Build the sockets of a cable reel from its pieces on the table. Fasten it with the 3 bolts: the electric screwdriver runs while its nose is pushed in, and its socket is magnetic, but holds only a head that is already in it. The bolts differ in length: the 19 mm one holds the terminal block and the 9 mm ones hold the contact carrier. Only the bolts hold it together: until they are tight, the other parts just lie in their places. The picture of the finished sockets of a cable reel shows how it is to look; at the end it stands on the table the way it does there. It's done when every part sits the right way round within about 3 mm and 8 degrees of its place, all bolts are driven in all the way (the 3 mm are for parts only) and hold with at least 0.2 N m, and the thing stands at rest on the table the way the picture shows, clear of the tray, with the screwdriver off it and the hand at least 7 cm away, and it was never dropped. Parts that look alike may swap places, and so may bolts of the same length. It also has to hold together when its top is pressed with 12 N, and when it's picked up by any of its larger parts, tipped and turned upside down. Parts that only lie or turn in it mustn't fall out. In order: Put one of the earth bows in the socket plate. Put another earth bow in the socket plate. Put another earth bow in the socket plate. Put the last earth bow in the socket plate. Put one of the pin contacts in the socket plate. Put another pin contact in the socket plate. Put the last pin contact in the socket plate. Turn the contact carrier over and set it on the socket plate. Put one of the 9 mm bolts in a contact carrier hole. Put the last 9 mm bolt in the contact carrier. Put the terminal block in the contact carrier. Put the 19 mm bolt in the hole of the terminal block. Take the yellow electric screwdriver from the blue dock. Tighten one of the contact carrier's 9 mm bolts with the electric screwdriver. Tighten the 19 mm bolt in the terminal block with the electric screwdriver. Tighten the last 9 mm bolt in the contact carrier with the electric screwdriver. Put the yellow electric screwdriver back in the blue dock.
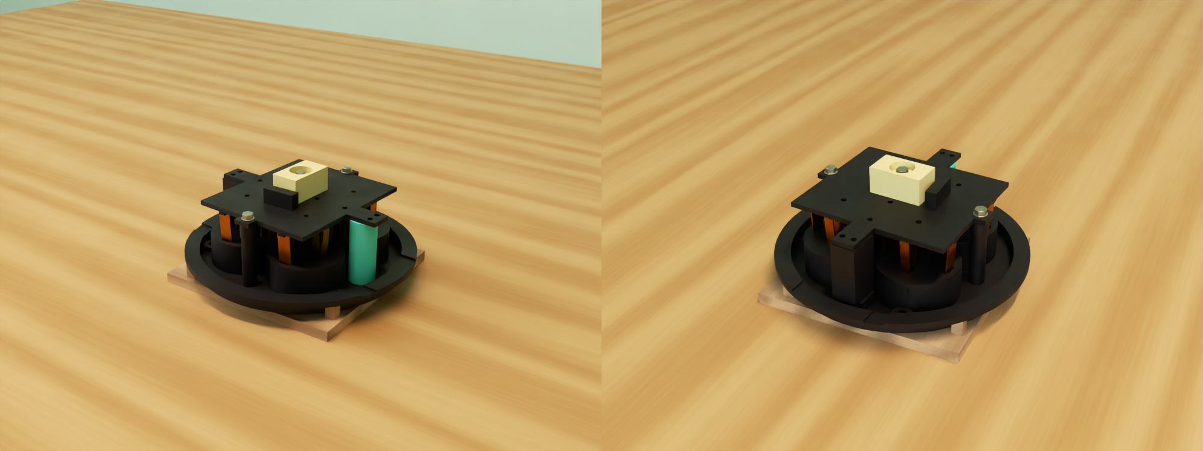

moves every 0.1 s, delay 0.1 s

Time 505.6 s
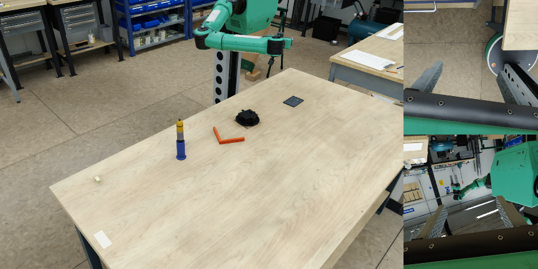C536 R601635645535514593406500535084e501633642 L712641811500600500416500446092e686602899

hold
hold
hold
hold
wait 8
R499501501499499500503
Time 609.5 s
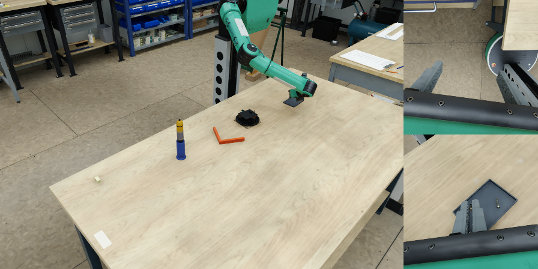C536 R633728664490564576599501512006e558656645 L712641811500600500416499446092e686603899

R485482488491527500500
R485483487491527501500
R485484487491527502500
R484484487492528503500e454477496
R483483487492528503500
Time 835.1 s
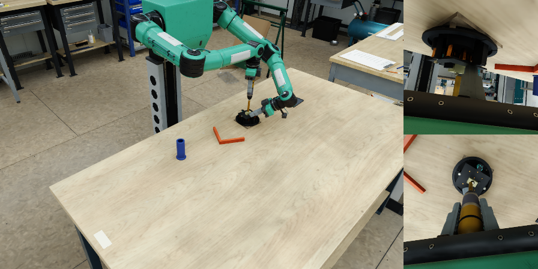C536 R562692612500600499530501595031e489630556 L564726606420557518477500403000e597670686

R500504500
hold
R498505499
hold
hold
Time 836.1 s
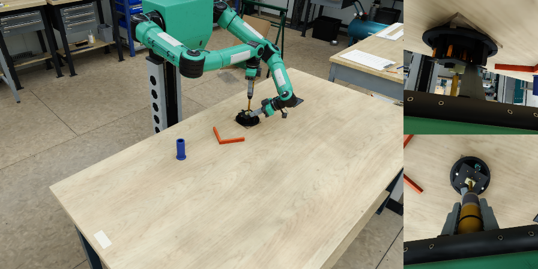C536 R562692613502600500530500595031e488631555 L564726607420557518477499403000e597670686

R499505502
hold
hold
hold
hold
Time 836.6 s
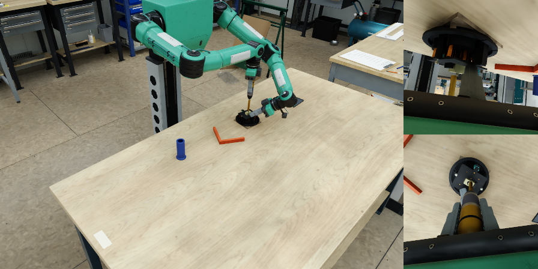C536 R562692613502600501530498595031e488631555 L565726607420557518477499403000e597670686

hold
hold
hold
hold
hold
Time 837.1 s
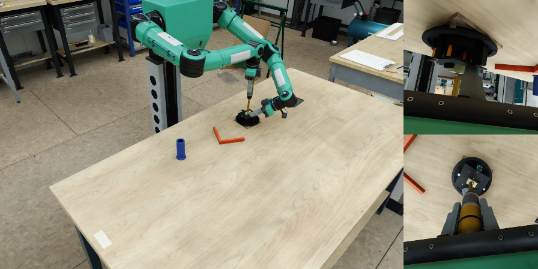C536 R562692613500600499530501595031e489630556 L564726606420557518477500403000e597670686

hold
hold
hold
hold
hold
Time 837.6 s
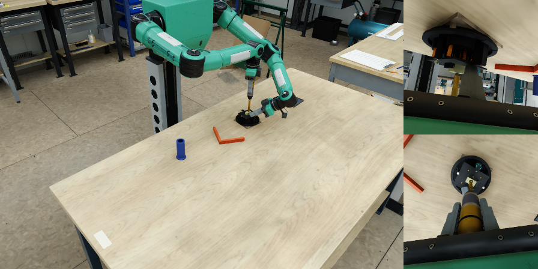C536 R562692612502600499531501595031e489630555 L564726606420557518477500403000e597670686

hold
hold
hold
hold
R497505500
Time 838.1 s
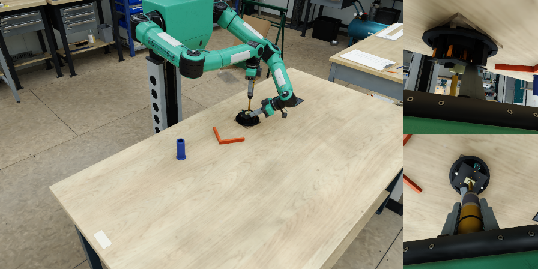C536 R562692613503600500530499595031e488631555 L564726607420557518477499403000e597670686

hold
hold
hold
hold
hold
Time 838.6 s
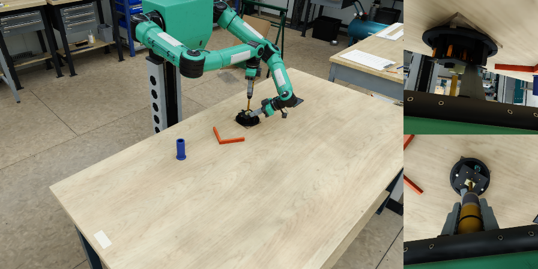C536 R562692613502600501530499595031e489631555 L564726607420557518477499403000e597670686

hold
hold
hold
hold
hold
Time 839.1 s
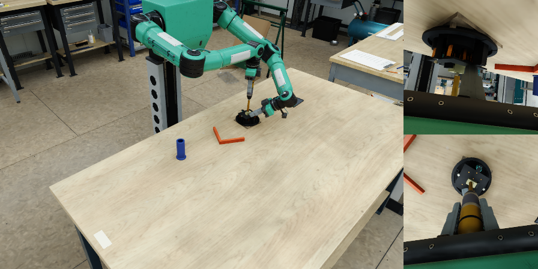C536 R562692613501600500530500595031e489631556 L564726607420557518477500403000e597670686

hold
hold
hold
hold
hold
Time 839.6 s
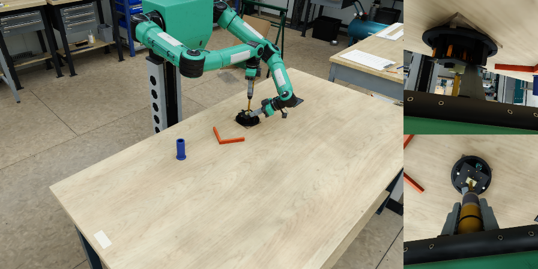C536 R562692612502600499530501595031e489630555 L564726606420557518477500403000e597670686

hold
hold
hold
hold
hold
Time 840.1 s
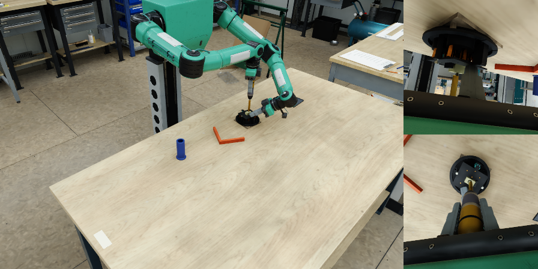C536 R562692613503600500531500595031e488631555 L564726607420557518477500403000e597670686

Re502491501
hold
hold
R497506496499500500500
R495506496501500499500
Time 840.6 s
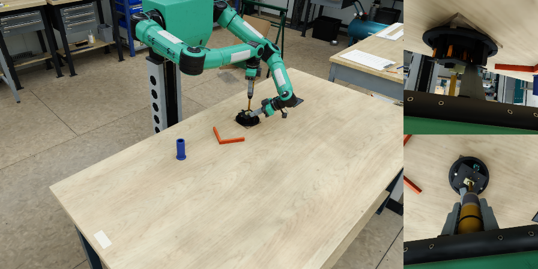C536 R562692613503600500530499595030e489628555 L565726607420557518477499403000e596670686

R495506496504500500500
R498505497506500503500
R504505499505500504500
R507505500501500504500
R504505503497500505500
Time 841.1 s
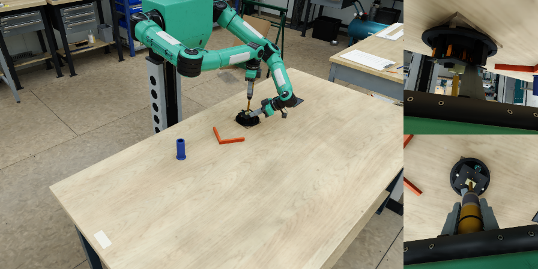C536 R562692611501600506530494595030e487629554 L564726606420557518477499403000e596670686

R501505507495500505500
R500505508495500502500
R498505506494500499500
R493505505494500498500
R491505505497500497500
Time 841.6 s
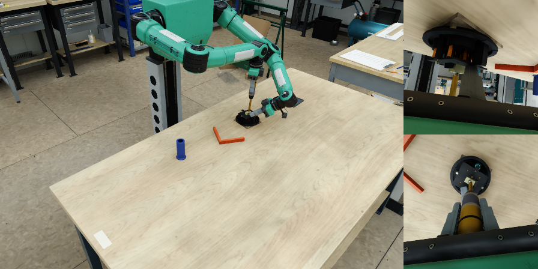C536 R564692614498600497530504595030e493626558 L565726607420557518477499403000e596670686

R493505501499500494500
R493505497500500494500
R492505494502500496500
R495505495506499497500
R499504493507500498500
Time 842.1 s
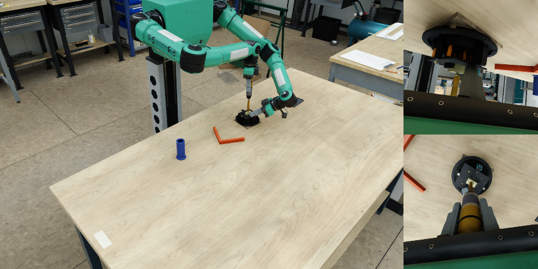C536 R560692614505600495530503595030e489626555 L564726606420557518477499403000e596670686

R501504492505500501500
R502505496504500504500
R504505499501500505500
R504504503498500504500
R501503505496500502500
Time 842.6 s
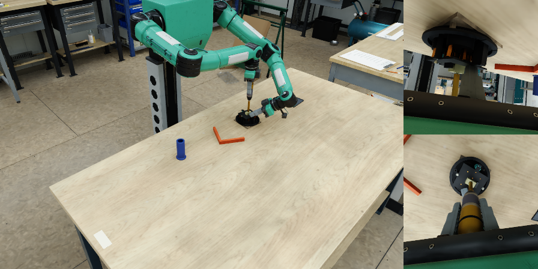C536 R561693611503600504530495595030e486629553 L564726606420557518477500403000e596670686

R499504504497500500500
hold
R499505500
hold
hold
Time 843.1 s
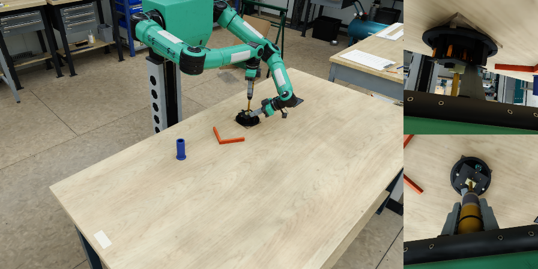C536 R562693613502600500530500595030e489627555 L564726607420557518477499403000e596670686

hold
hold
hold
hold
hold
